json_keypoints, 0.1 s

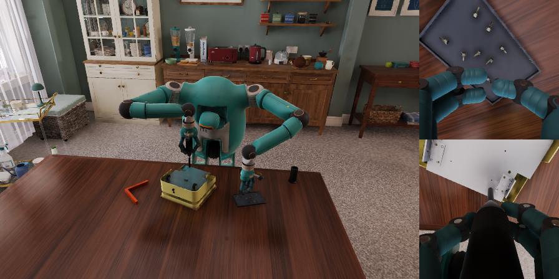R 289 -104 197, -5 0 -100, 9 -100 0, 22, tips 0 -20 145, 12 21 147, -12 18 146. L 418 199 46, 0 0 -100, 88 -48 0, 5, tips 0 12 130, 12 -10 131, -12 -11 130. Base. Camera 1555 115 922, -89 -8 -46, -9 100 1
{"right": {"points": [295.9, -103.7, 317.1, 287.5, -82.7, 197.4, 291.3, -125.0, 197.2], "thumb": [0.0, -19.9, 145.0], "index": [11.5, 21.1, 146.9], "middle": [-11.5, 18.1, 146.3]}, "left": {"points": [418.1, 199.7, 165.9, 428.6, 193.3, 45.8, 406.5, 205.3, 45.9], "thumb": [0.0, 11.8, 129.6], "index": [11.5, -10.3, 130.7], "middle": [-11.5, -10.5, 130.5]}, "base": [0.0, 0.0, 0.000]}

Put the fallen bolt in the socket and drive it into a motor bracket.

{"right": {"points": [296.0, -103.7, 316.0, 288.4, -89.9, 196.2, 290.8, -117.7, 196.1], "thumb": [0.0, 10.1, 129.8], "index": [11.5, -5.9, 135.0], "middle": [-11.5, -6.4, 134.5]}, "left": {"points": [418.0, 199.7, 165.9, 428.6, 193.3, 45.9, 406.4, 205.3, 45.9], "thumb": [0.0, 12.0, 129.7], "index": [11.5, -10.6, 131.0], "middle": [-11.5, -10.2, 131.1]}, "base": [0.0, -0.1, 0.000]}
